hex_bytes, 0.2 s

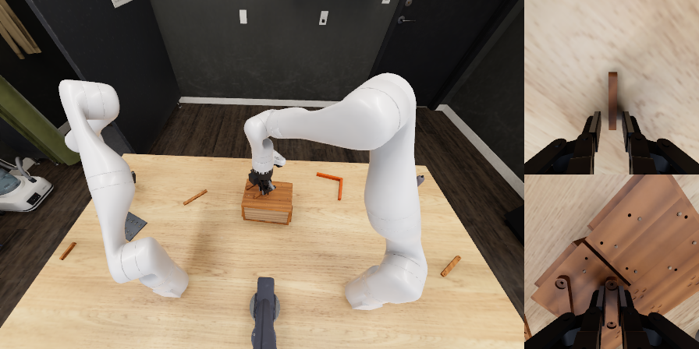R 4 661 472, 1 100 0, 62 0 -78, 13. L -651 790 565, 0 100 0, 77 0 64, 25. Camera 1581, 0 77 64, 100 0 0

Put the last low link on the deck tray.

7FF800800800800800FFF808805806800800800FF1
